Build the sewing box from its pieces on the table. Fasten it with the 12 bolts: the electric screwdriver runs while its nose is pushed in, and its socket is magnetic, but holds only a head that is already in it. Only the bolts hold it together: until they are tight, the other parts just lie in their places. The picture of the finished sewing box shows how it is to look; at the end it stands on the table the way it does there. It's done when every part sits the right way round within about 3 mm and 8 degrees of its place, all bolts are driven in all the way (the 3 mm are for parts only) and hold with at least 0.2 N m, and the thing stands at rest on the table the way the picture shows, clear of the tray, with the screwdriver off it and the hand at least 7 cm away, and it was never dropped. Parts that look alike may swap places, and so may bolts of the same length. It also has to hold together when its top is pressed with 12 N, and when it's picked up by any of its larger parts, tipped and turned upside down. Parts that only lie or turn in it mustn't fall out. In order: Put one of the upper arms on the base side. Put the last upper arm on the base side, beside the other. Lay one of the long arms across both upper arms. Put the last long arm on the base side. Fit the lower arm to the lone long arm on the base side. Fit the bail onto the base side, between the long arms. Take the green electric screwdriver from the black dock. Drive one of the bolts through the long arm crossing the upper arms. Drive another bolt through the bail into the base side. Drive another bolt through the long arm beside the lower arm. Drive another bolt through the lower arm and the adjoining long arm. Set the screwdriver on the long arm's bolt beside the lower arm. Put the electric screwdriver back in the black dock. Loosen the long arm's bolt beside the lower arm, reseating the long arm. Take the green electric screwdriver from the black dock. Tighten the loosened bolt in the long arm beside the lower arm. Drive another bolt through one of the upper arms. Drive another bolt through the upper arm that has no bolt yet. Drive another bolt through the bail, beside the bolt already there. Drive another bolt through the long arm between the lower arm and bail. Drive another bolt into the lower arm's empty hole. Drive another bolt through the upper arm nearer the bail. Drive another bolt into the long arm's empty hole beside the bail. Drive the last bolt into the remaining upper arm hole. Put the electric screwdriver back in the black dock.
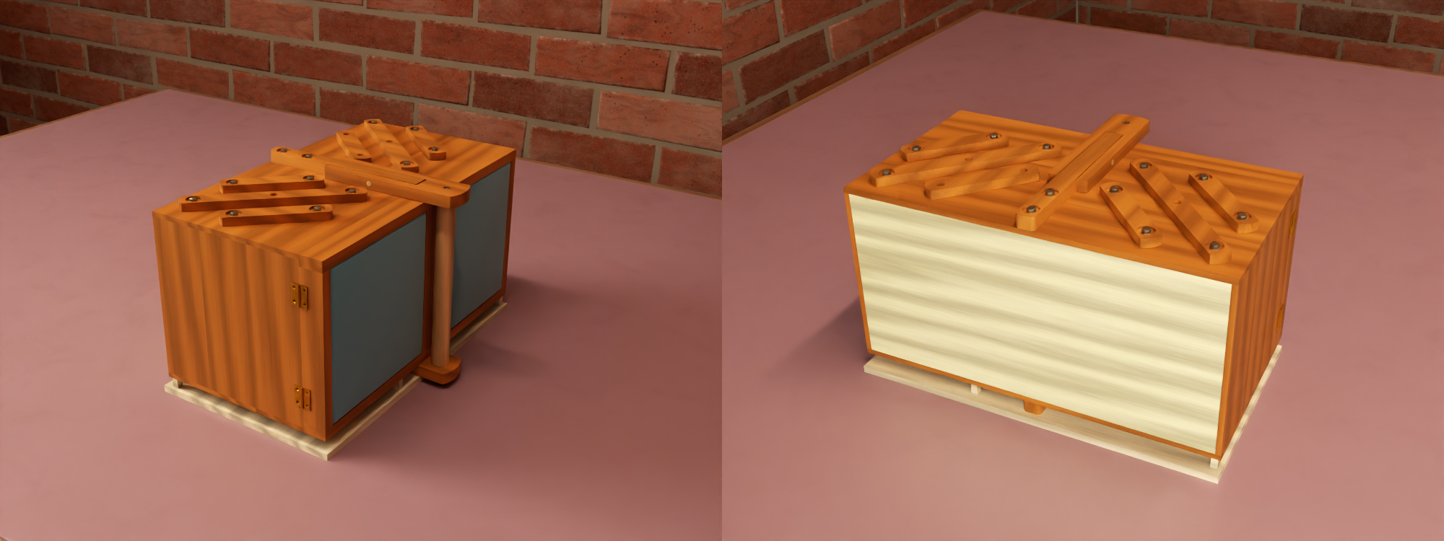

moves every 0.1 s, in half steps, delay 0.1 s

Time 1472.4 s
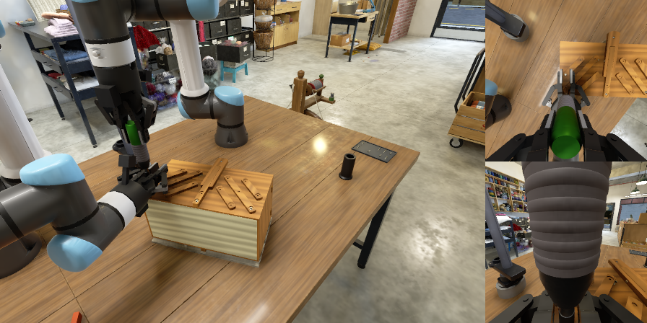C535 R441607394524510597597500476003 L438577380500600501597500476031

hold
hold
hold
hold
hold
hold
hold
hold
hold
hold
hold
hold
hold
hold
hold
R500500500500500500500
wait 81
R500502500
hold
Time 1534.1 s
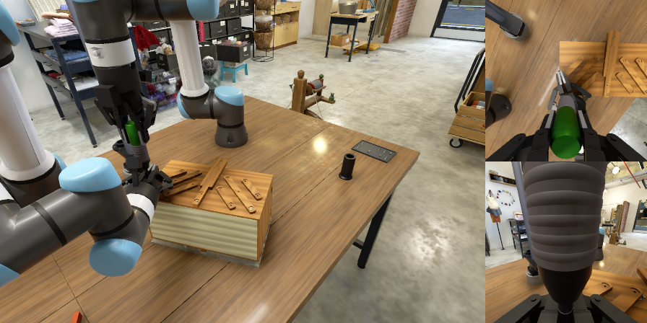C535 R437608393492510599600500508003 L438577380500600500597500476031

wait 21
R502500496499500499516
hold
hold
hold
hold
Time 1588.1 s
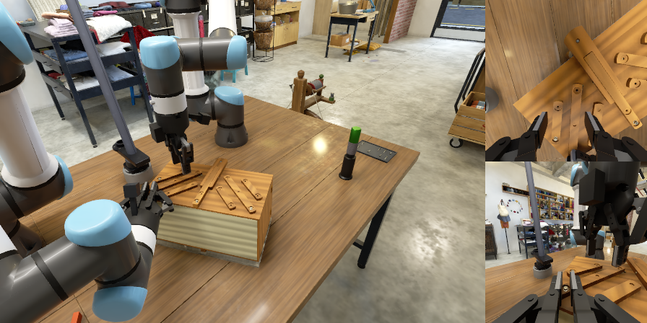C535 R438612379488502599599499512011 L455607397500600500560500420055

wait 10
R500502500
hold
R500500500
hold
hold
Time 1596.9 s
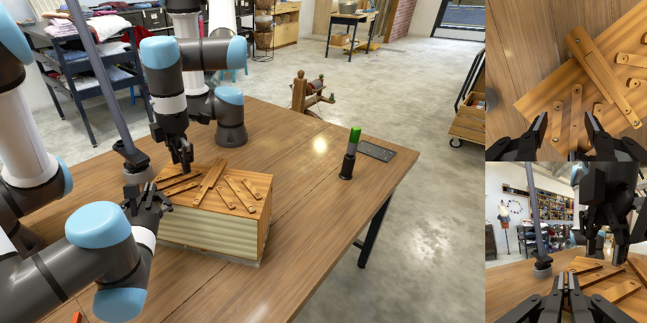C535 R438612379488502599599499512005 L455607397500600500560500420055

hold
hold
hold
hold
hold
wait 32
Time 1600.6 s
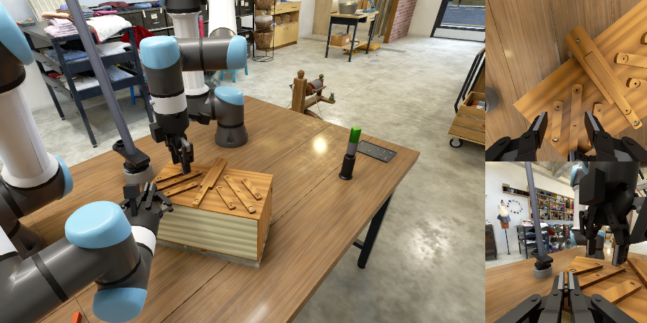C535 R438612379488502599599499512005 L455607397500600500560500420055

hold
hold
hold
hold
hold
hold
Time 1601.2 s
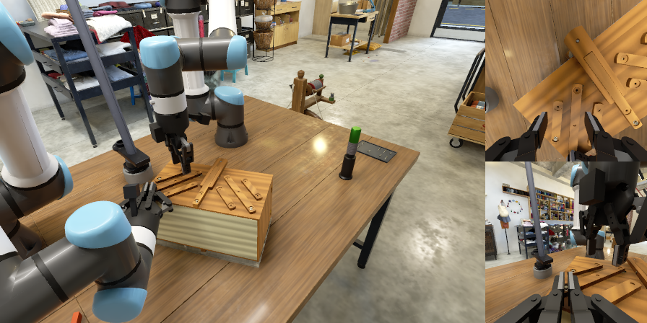C535 R438612379488502599599499512005 L455607397500600500560500420055

hold
hold
hold
hold
hold
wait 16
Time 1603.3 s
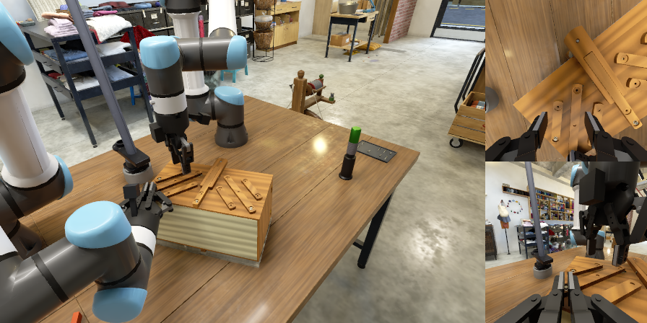C535 R438612379488502599599499512005 L455607397500600500560500420055

hold
hold
hold
hold
hold
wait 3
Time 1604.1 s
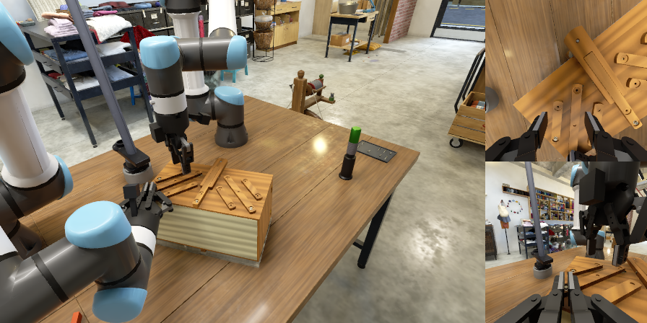C535 R438612379488502599599499512005 L455607397500600500560500420055

hold
hold
hold
hold
hold
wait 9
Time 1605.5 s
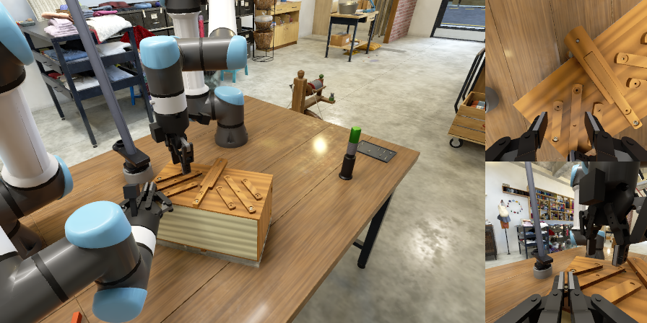C535 R438612379488502599599499512005 L455607397500600500560500420055

hold
hold
hold
hold
hold
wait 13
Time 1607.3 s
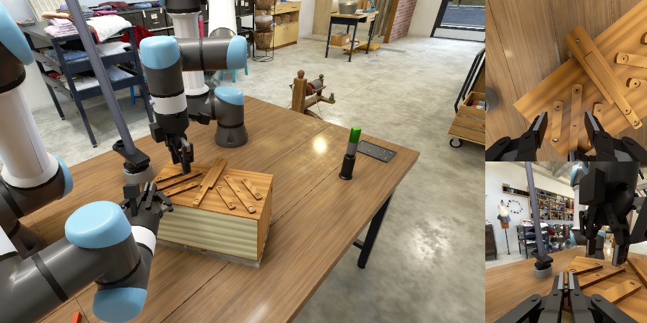C535 R438612379488502599599499512005 L455607397500600500560500420055

hold
hold
hold
hold
hold
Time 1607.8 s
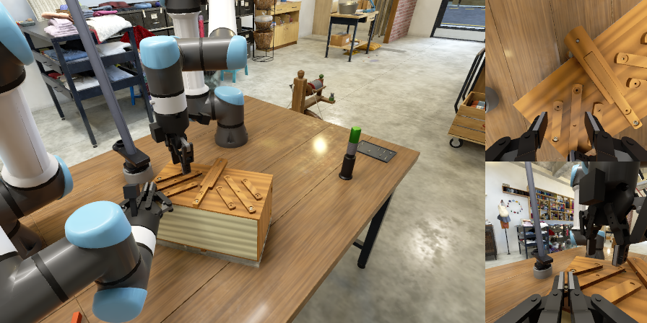C535 R438612379488502599599499512005 L455607397500600500560500420055

hold
hold
hold
hold
hold
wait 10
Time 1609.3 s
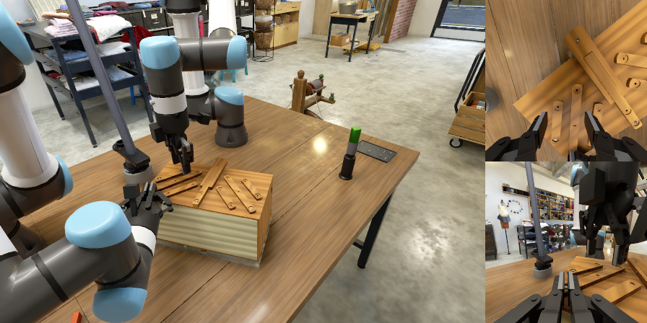C535 R438612379488502599599499512005 L455607397500600500560500420055

hold
hold
R500502500499498501500
R500502500499494501500
R500502500499492499500
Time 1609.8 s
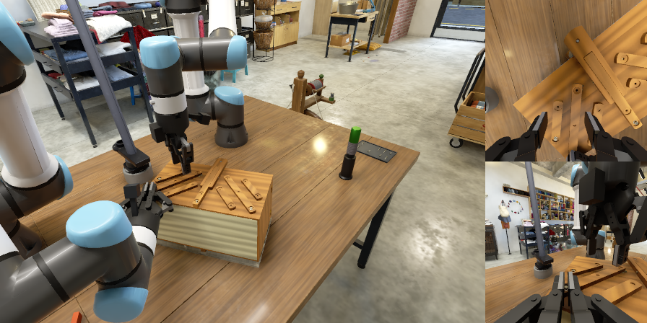C535 R438612379486502599599500514005 L455607397500600500560500420055

R500502500499492499500
R500502500500490500500
R500502500500490500500
R500502500500492500500
hold
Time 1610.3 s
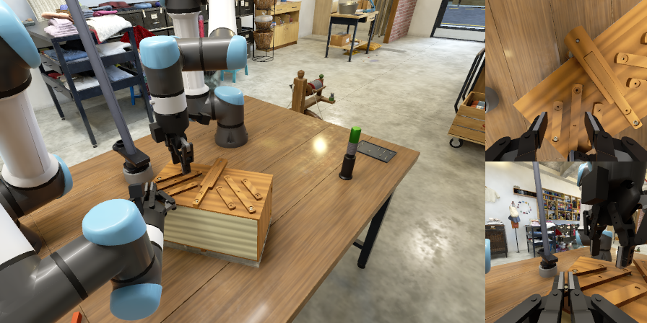C535 R438612379479502598598499521005 L455607397500600500560500420055

hold
hold
hold
hold
hold
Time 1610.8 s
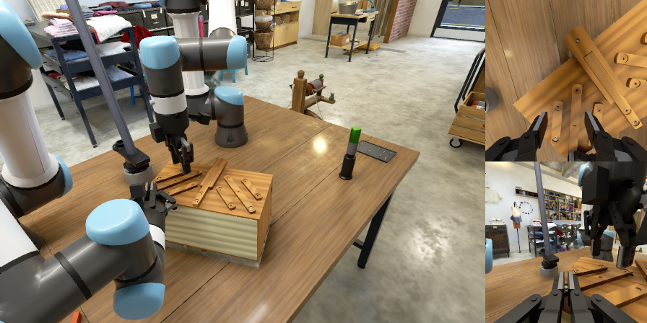C535 R438612379478502597597500522005 L455607397500600500560500420055

hold
hold
hold
hold
hold
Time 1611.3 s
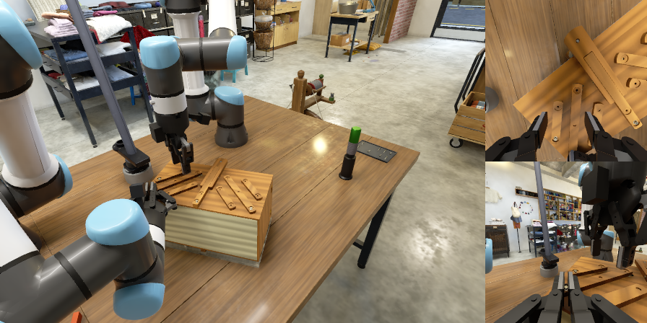C535 R438612379478502597597500522005 L455607397500600500560500420055

hold
hold
hold
hold
hold
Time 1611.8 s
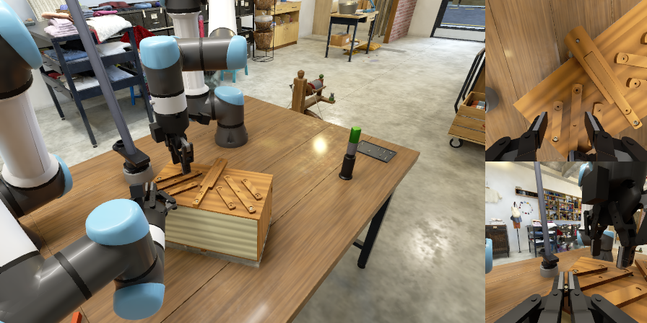C535 R438612379478502597597500522005 L455607397500600500560500420055

hold
hold
hold
hold
hold
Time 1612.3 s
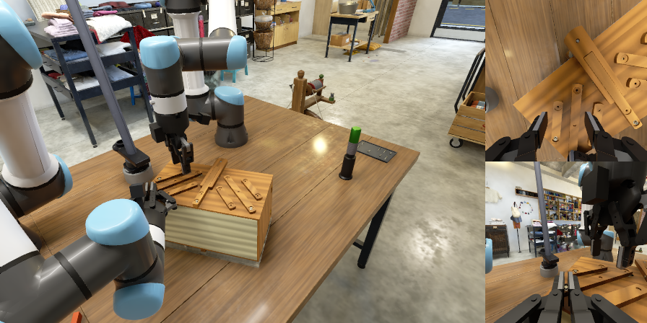C535 R438612379478502597597500522005 L455607397500600500560500420055

hold
hold
hold
hold
hold
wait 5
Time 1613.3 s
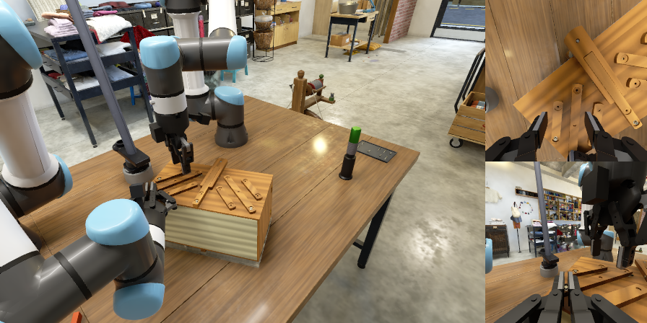C535 R438612379478502597597500522005 L455607397500600500560500420055

hold
hold
hold
hold
hold
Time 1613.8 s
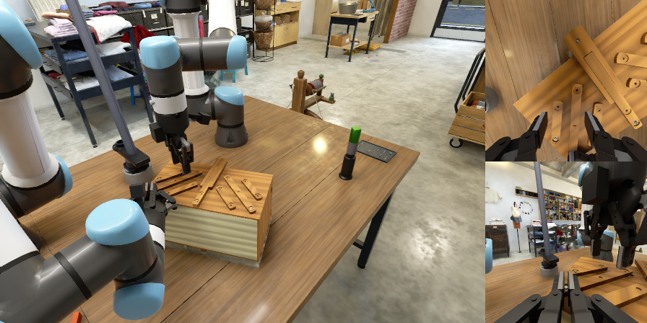C535 R438612379478502597597500522005 L455607397500600500560500420055

hold
hold
hold
hold
hold
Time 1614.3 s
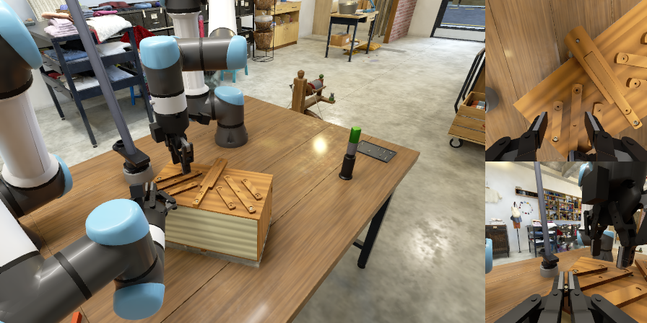C535 R438612379478502597597500522005 L455607397500600500560500420055

hold
hold
hold
hold
hold
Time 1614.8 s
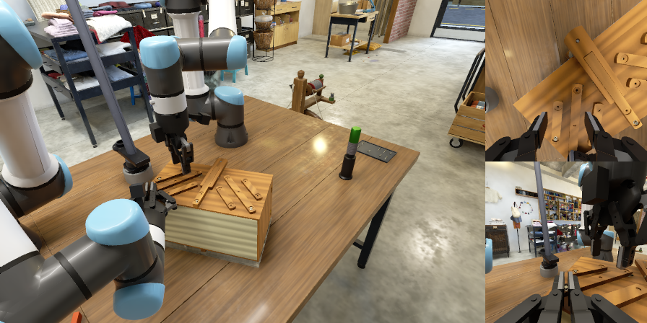C535 R438612379478502597597500522005 L455607397500600500560500420055

hold
hold
hold
R500502500497496500500
R500502500497492500500
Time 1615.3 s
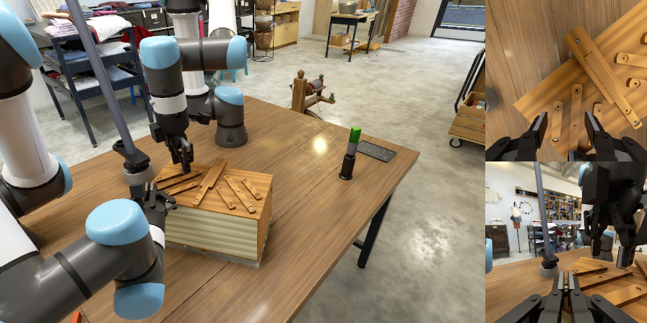C535 R438612379477502597597500523005 L455607397500600500560500420055

R500502500500492500500
R500502500500490500500
R500502500500490500500
R500502500500490500500
R500502500500492500500
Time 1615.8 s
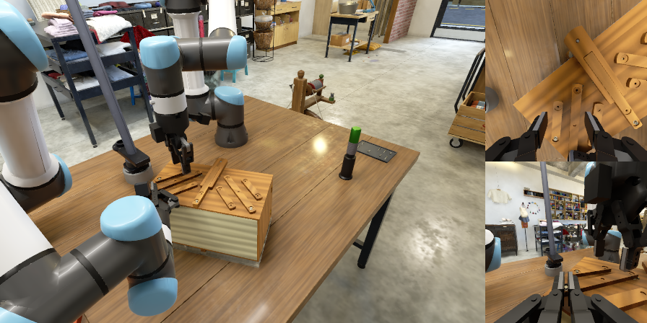C535 R438612379470502595595500530005 L455607397500600500560500420055

hold
hold
hold
hold
hold
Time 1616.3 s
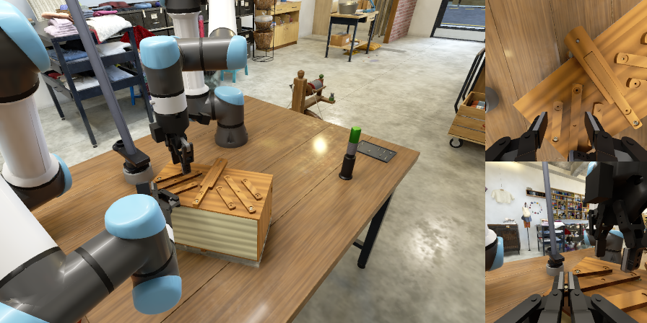C535 R438612379468503595595500532005 L455607397500600500560500420055

hold
hold
hold
hold
hold
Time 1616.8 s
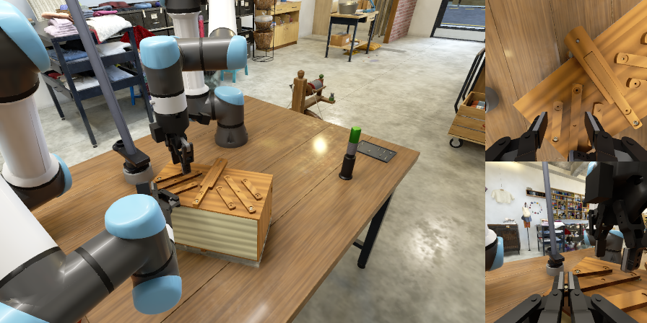C535 R438612379468503595595500532005 L455607397500600500560500420055

hold
hold
hold
hold
hold
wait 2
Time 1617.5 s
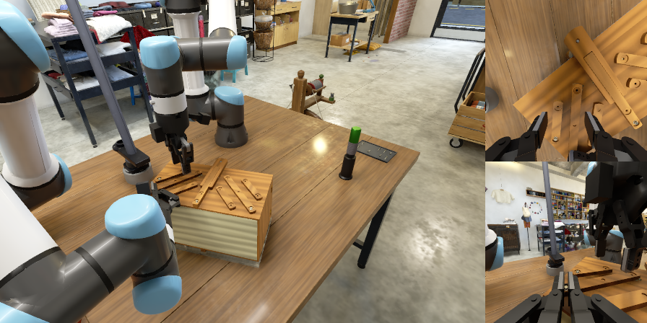C535 R438612379468503595595500532005 L455607397500600500560500420055

hold
hold
hold
hold
hold
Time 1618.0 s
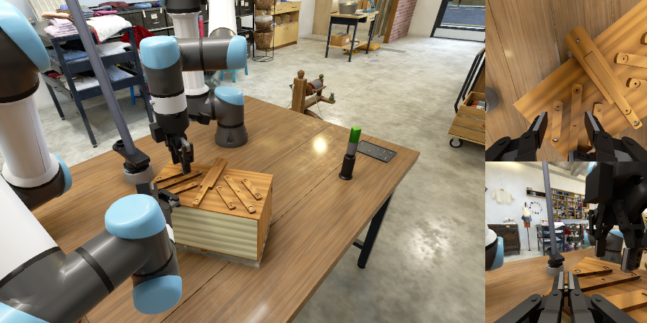C535 R438612379468503595595500532005 L455607397500600500560500420055

hold
hold
hold
hold
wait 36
R500502500500498500510
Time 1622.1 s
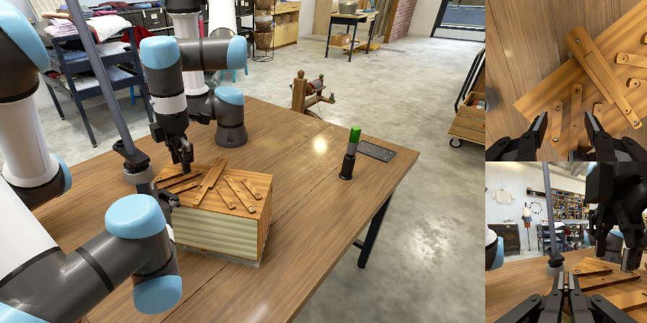C535 R438612379468503595595500532005 L455607397500600500560500420055

hold
hold
hold
hold
R500502500501506501500
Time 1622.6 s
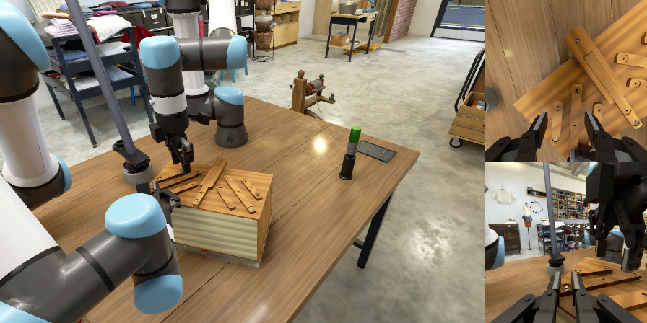C535 R438612379467503594595499533016 L455607397500600500560500420055

R500502500501516501500
R499502499500522500500
R499502499500522500500
R499502499501516501500
hold
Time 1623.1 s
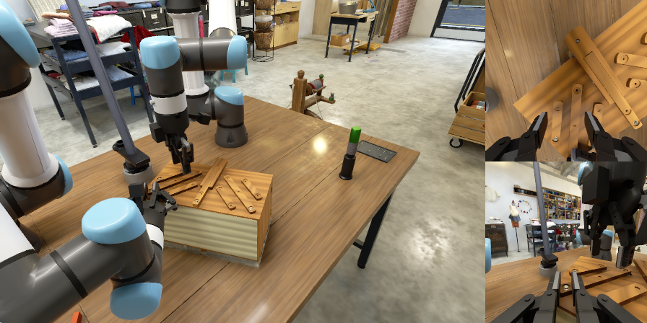C535 R438612379481503598598499519017 L455607397500600500560500420055

R500500500
hold
hold
hold
hold
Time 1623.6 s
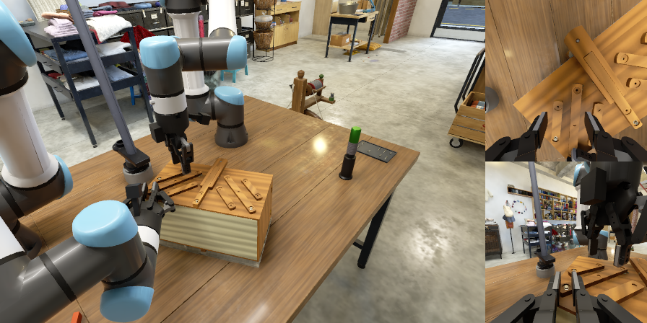C535 R438612379484502599599500516016 L455607397500600500560500420055

hold
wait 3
R500500500500500500484
hold
hold
hold
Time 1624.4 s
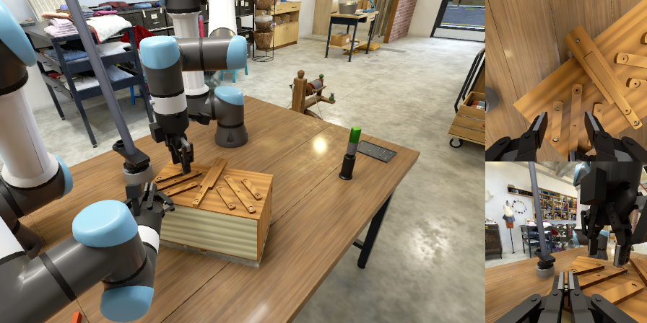C535 R438612379484502599599500516005 L455607397500600500560500420055

hold
hold
hold
hold
hold
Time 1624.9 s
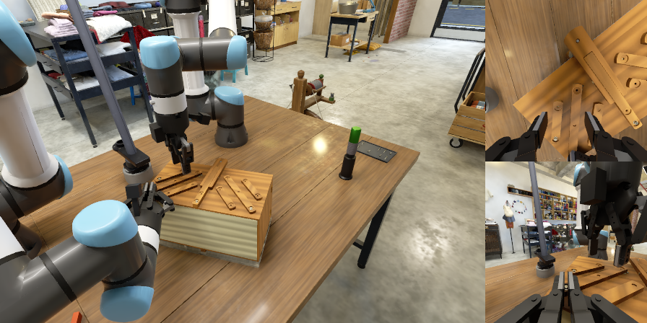C535 R438612379484502599599500516005 L455607397500600500560500420055

hold
hold
hold
hold
hold
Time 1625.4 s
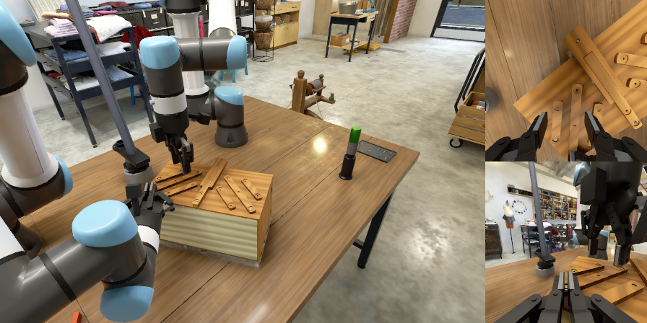C535 R438612379484502599599500516005 L455607397500600500560500420055

hold
hold
hold
hold
hold
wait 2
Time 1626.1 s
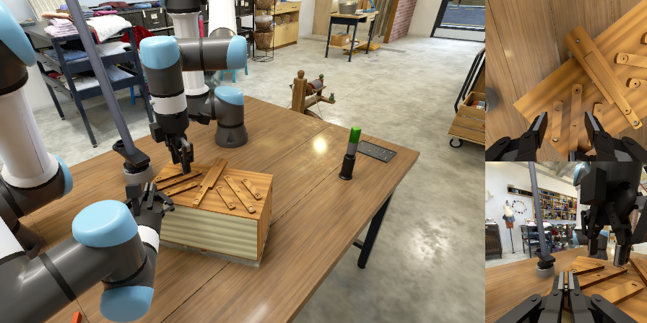C535 R438612379484502599599500516005 L455607397500600500560500420055

hold
hold
hold
hold
hold
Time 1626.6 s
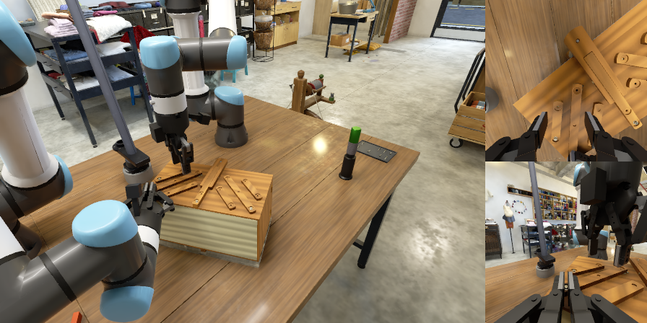C535 R438612379484502599599500516005 L455607397500600500560500420055

hold
hold
hold
hold
hold
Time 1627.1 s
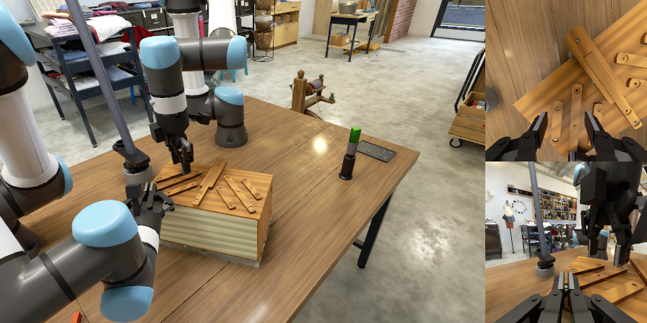C535 R438612379484502599599500516005 L455607397500600500560500420055

hold
hold
hold
hold
hold
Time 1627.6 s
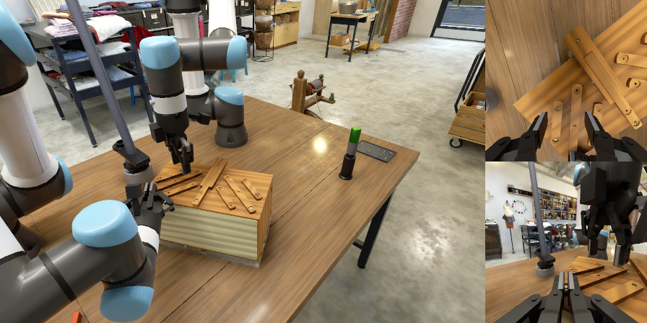C535 R438612379484502599599500516005 L455607397500600500560500420055

hold
hold
hold
hold
hold
